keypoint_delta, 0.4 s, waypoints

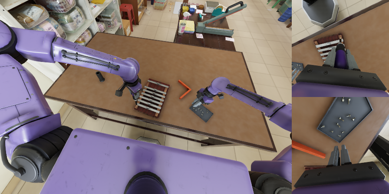R 347 638 290, -26 96 -13, 7 -11 -99, 10. L -67 505 294, 1 100 1, -68 0 73, 31. Base. Camera 704, 0 88 48, 100 0 0

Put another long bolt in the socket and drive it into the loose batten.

R542522491491497487518503496 L500499500507501493493501507 B500500500
